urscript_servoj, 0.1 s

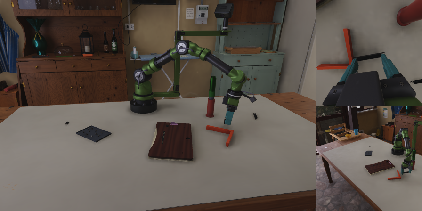R joints -53 51 -4 67 -21 80 145, 330 405 49, -4 -9 -99, -89 46 0, 71. Camera 1257 -93 507, -92 14 -36, 15 99 0
servoj([-0.9298, 0.8931, -0.0622, 1.1721, -0.3687, 1.3996, 2.5272])
rq_move(63)

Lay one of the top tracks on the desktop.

servoj([-0.8469, 0.7314, -0.0511, 1.4348, -0.2760, 1.1510, 2.5245])
rq_move(74)
